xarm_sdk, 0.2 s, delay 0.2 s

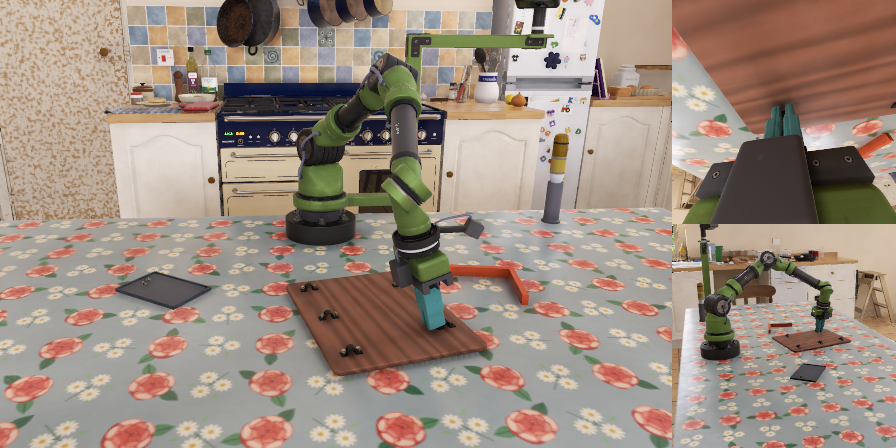R 503 143 30, -6 25 -97, -98 -22 0, 6. Camera 1259 -83 433, -95 9 -31, 9 100 1
arm.set_servo_cartesian([503.3, 143.0, 30.0, 179.9, 14.9, -77.5])
arm.set_gripper_position(56)

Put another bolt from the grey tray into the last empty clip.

arm.set_servo_cartesian([503.2, 142.9, 26.4, 179.9, 14.9, -77.5])
arm.set_gripper_position(1)
